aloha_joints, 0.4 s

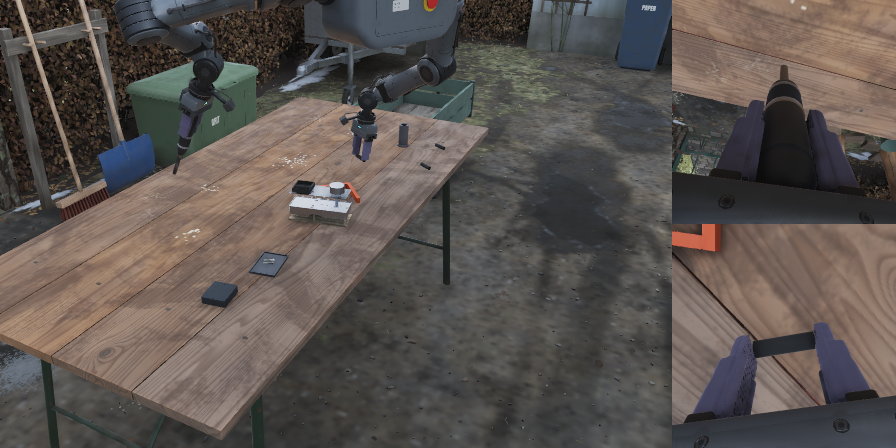R joints 13 17 -6 55 -44 -54 136, 450 -310 94, 5 10 -99, 100 -8 4, 48. L joints 59 70 -89 120 -62 -47 162, 405 372 352, 37 22 -91, -50 86 0, 33. Torso joints 704. Base. Camera -1179 1071 975, 69 -54 -48, -61 -79 0
[1.036, 1.224, -1.553, 2.102, -1.083, -0.816, 2.820, 0.35, 0.220, 0.303, -0.104, 0.957, -0.768, -0.945, 2.380, 0.51, 0.704, 0.000, 0.000, 0.000]

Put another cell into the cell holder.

[1.033, 1.224, -1.555, 2.100, -1.075, -0.821, 2.815, 0.00, 0.270, 0.333, -0.435, 1.082, -0.716, -1.030, 2.166, 0.41, 0.706, 0.000, 0.000, 0.000]
